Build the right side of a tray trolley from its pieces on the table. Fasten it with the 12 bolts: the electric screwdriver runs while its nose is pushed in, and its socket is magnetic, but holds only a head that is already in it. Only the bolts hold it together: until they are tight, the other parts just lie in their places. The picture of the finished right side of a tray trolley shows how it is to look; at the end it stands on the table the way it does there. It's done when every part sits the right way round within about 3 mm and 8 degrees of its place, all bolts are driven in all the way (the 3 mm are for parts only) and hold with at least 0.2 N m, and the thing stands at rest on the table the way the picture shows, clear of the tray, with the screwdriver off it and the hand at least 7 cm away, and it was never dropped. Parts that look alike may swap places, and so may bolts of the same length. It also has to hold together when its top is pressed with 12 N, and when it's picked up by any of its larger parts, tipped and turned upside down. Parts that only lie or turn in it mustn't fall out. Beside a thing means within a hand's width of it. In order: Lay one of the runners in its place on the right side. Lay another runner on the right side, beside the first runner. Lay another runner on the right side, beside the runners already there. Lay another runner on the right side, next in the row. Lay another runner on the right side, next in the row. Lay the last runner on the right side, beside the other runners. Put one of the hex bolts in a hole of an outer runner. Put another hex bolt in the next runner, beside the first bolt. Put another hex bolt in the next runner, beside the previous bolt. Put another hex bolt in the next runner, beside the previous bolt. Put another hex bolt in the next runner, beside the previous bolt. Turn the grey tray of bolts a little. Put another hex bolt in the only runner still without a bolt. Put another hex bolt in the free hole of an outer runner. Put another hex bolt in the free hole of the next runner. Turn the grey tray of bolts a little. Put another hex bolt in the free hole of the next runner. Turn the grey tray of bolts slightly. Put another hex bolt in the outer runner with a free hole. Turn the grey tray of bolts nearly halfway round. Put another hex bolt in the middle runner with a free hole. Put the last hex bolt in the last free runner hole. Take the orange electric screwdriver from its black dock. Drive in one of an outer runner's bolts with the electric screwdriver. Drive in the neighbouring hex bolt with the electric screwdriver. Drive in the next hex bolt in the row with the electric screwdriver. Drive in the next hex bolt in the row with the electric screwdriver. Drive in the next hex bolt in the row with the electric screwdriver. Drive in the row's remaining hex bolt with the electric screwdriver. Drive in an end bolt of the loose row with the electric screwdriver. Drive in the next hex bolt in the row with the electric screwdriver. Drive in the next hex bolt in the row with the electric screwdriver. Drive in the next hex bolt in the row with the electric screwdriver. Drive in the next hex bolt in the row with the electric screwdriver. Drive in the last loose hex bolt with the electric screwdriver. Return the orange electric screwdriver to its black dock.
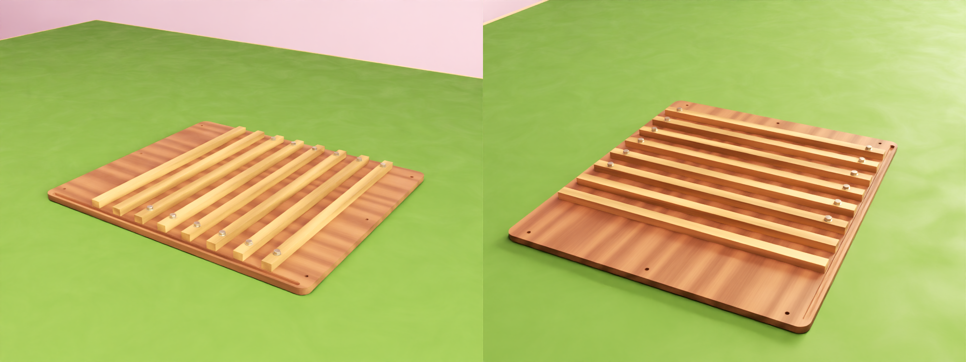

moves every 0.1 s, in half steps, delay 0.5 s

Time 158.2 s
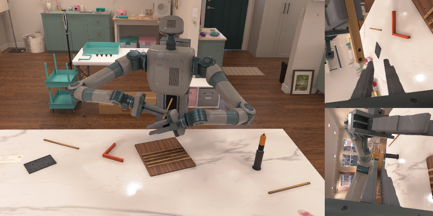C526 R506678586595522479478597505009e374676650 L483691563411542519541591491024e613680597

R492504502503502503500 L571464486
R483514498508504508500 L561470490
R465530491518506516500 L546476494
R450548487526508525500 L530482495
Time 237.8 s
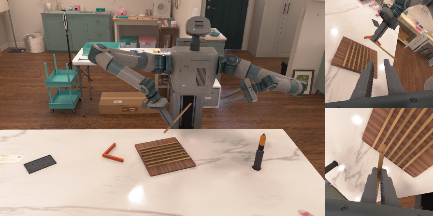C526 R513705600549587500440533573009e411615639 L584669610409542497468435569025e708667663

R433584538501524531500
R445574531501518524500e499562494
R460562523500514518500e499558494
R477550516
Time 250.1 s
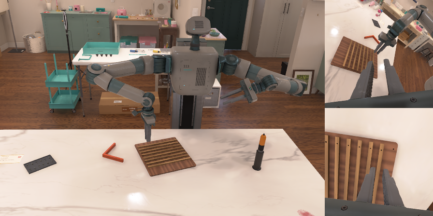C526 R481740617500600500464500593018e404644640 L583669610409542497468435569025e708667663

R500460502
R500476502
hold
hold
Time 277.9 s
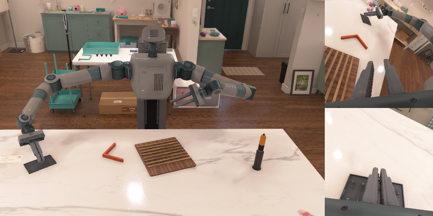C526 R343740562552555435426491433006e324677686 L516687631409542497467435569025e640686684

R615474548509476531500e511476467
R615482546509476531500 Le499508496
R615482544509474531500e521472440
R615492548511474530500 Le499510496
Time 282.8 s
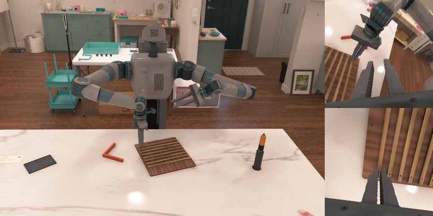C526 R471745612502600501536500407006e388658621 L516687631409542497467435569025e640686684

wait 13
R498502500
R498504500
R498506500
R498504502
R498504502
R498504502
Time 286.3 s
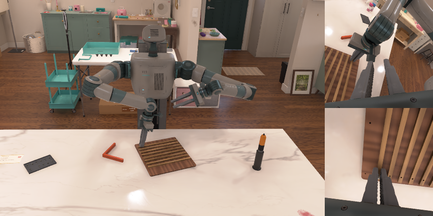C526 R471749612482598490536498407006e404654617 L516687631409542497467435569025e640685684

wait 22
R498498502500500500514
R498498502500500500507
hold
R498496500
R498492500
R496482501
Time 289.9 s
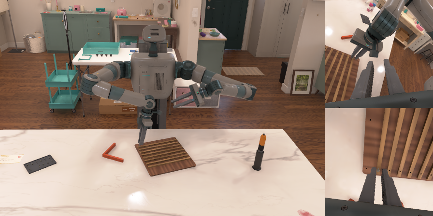C526 R469743612483598489534496406014e401651618 L516687631409542497468435569025e640685684

R377490481483524471500
R379492480483524471500e351534630
R380492478485524469500
R380494478485524469500
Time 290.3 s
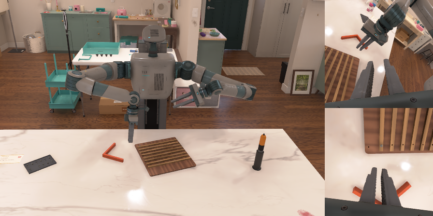C526 R452739609494598481521483404011e379650626 L516687631409542497467435569025e640686684

R378498478487524468500e397538651
R377500481489524468500
R377500481489524468500
R377502481490522465500
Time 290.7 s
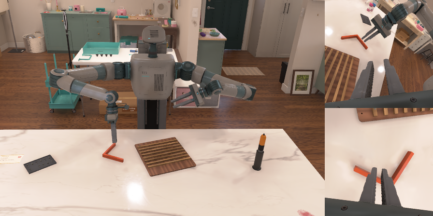C526 R430738604509595471502470404011e348655647 L516687631409542497467435569025e640686684

R379498480490522465500
R378500478492520465500
R379504480492520465500
R378504478494520463500
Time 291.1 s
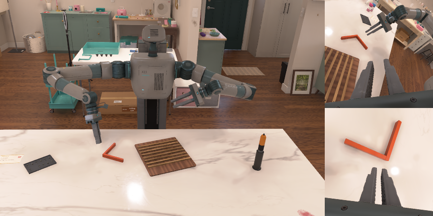C526 R407738600523589461481465408011e328662674 L516687631409542497467435569025e640685684

R377502481494520463500
R377500481495518462500e496512536
R377498481495516462500
R379500480497514462500
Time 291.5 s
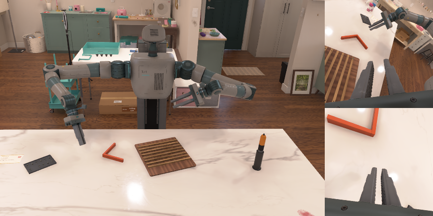C526 R385738596536581453462467414011e320667698 L516687631409542497467435569025e640685684

R380502478497514462500
R387506481497514462500
R398508482498512466500
R415510487498510472500e510510444
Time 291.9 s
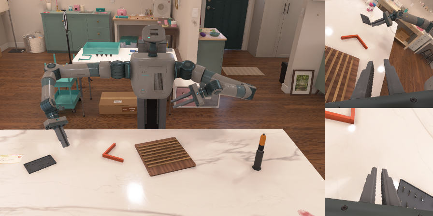C526 R362740593548569446445477420011e318668709 L516687631409542497467435569025e640685684

R434512490499508478500
R460514495499506486500
R479520499
R494516499
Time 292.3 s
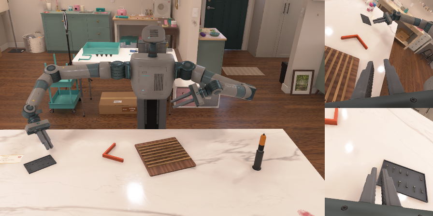C526 R340741589559555442434491425011e318670706 L516687631409542497467435569025e640686684

R500512502
R500506502
hold
hold
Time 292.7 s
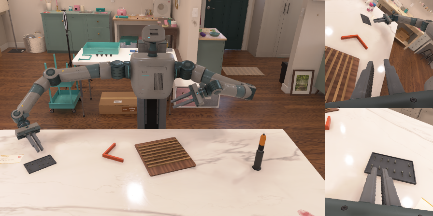C526 R329744587564547439431500428011e320673697 L516687631409542497467435569025e640685684

hold
hold
hold
hold
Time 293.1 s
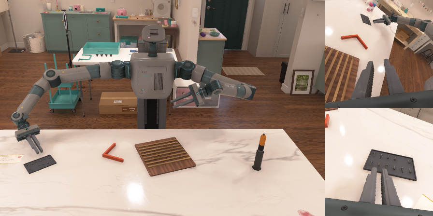C526 R329746587563547438430500428011e321674695 L516687631409542497467435569025e640685684

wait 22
R506498499
R512500491
R524500480
R538500469
R543502464500502500500
R543502464e508498472
R533506472
R521508483
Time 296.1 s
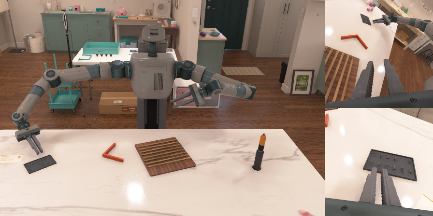C526 R329746586563547438430500428011e321674695 L516687631409542497467435569025e640685684

R511512493
R504510499
R502506500
hold
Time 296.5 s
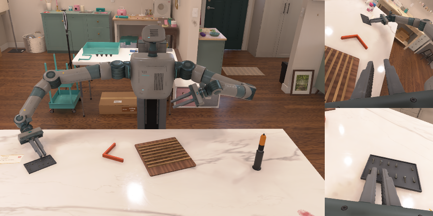C526 R336747580563547438430500429011e322675691 L516687631409542497467435569025e640685684

hold
hold
R500502502500500500489
hold
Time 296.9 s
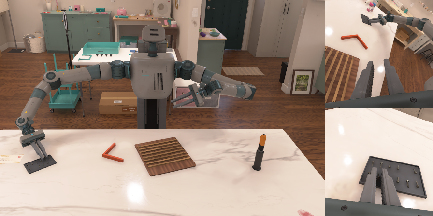C526 R339750578563547438430500429011e323675689 L516687631409542497467435569025e640685684

hold
hold
hold
hold
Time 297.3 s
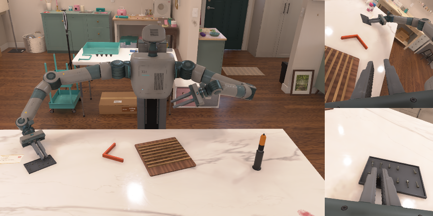C526 R339750577563546438430500429011e323675688 L516687631409542497467435569025e640685684

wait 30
R500496502
R503490503500500502500
R512482506501498504500
R526472506500496508500
R548468512501494514500
R570468517501490520500
R593474520502486526500
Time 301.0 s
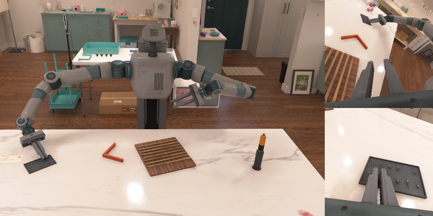C526 R339750577563546438430500429006e323675688 L516687631409542497467435569025e640685684

R610480522503484532500
R618486524504482534500
R622486523504480534500
R623488525504478534500e505476476
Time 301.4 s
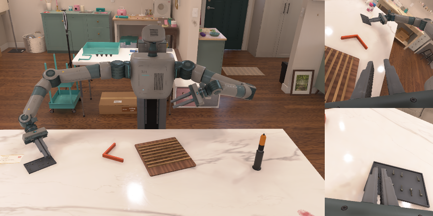C526 R344746579562551440432496427006e321672692 L516687631409542497467435569025e640685684

R623490525504478534500
R624488523504478534500
R624490523506476534500
R624488523508476533500
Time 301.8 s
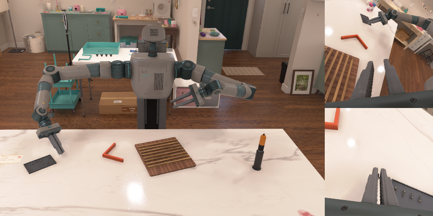C526 R364743583556563446441485421006e320669698 L516687631409542497467435569025e640685684

R623490525509476533500
R621490526509474531500e550456394
R621490528509474529500
R619488528509472529500
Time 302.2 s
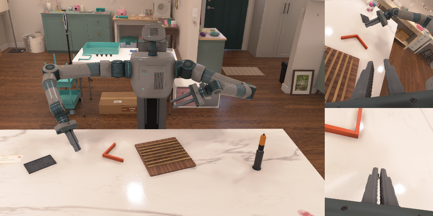C526 R387741587548576455457476413006e321664692 L516687631409542497467435569025e640685684

R621486528511472528500
R621492528513472528500e602446372
R623498527514472526500
R624502531514472526500
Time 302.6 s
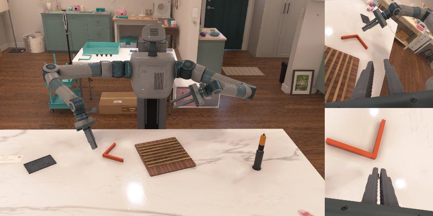C526 R409740591537586466477473406006e327658676 L516687631409542497467435569025e640685684

R624502533514470524500e639462390
R623500534516470523500
R620498530515470521500
R610502524515472519500
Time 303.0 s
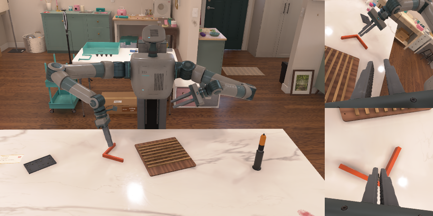C526 R431738596526594478498478403006e342649655 L516687631409542497467435569025e640686684

R597506521514476515500e630494442
R574514518511482512500
R552518513508486508500
R529522510
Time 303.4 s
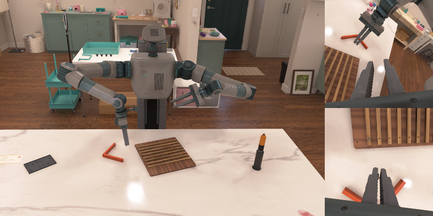C526 R454739601513599491519488403006e366641635 L516687631409542497467435569025e640685684

R512522506
R500518502500498500500
R498514500
hold
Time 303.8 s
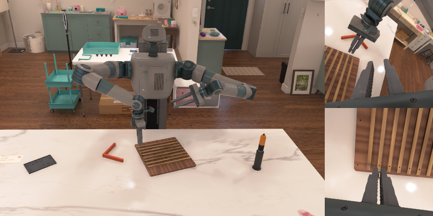C526 R471740605504600500533499406006e390639624 L516687631409542497467435569025e640685684

hold
hold
hold
hold
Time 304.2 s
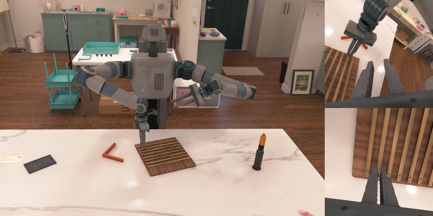C526 R474744606503600502536501407006e396642621 L516687631409542497467435569025e640685684

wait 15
R498500502
R497502503
R495506503
R497506503
R498504502
R500504502
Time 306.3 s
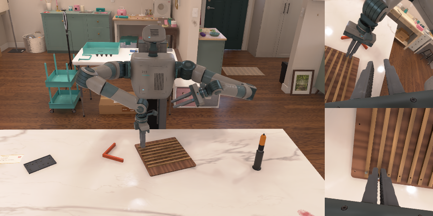C526 R474745605502600502536501407006e396643621 L516687631409542497467435569025e640685684

R498504502
R498506500
R496504501
R496502501
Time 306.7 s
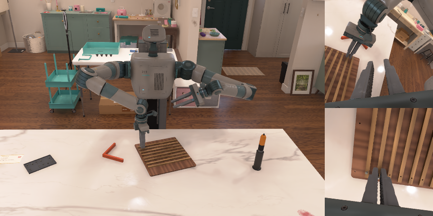C526 R473746606502600502536501407006e396643621 L516687631409542497467435569025e640685684

R496504501497500505500
R498504502493500516500
R500504502488500527500
R502504502485500532500
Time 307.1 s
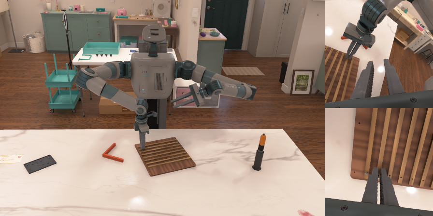C526 R473747606502600502536501407006e396644621 L516687631409542497467435569025e640685684

R502504502484500530500
hold
R498500502497500505500
hold
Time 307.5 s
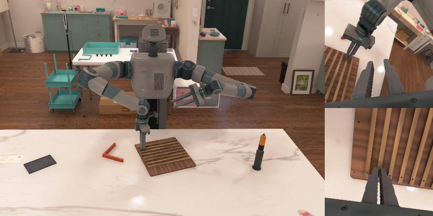C526 R473748606497600499536500407006e399643620 L516687631409542497467435569025e640685684

hold
hold
hold
hold
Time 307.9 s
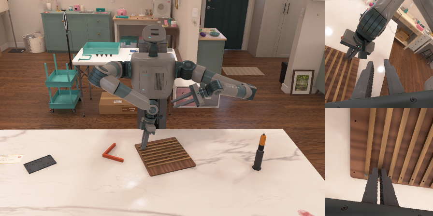C526 R474749606480598491536499407006e414640618 L516687631409542497468435569025e640685684

hold
hold
hold
hold
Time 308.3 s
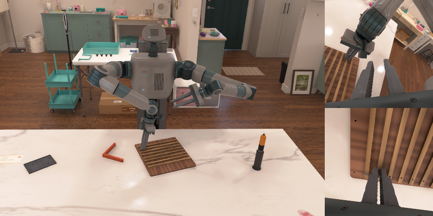C526 R474749606481598492536499407006e413640618 L516687631409542497467435569025e640685684

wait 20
R498500502500500500515
R498500502500500500507
hold
hold
R498496502
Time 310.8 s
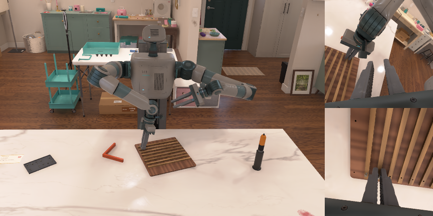C526 R474749606481598492536499407006e413640618 L516687631409542497467435569025e640685684

R498492502
R496484501
R493472497498502498500
R486460491497504497500
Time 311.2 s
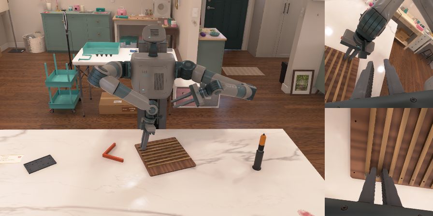C526 R474749606481598492536499407013e413640618 L516687631409542497467435569025e640685684

R471450480494506493500e458466516
R454444467490510492503
R436442455487516487500
R421446448484520483496
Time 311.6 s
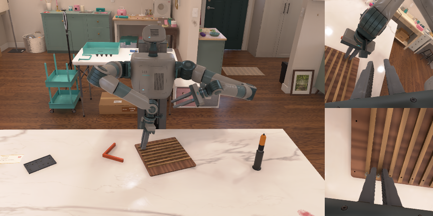C526 R474747606481598492536499407013e413639618 L516687631409542497467435569025e640685684

R409450441481524480500
R402456438481524478500
R396460440480526476500e374502559
R393464442482526475500
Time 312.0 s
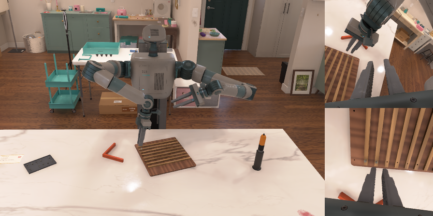C526 R468738601485598488532494405016e406633621 L516687631409542497468435569025e640685684

R391464445482526473500
R389468445482526473500
R386474450481526471500e386538583
R383480455483526469500
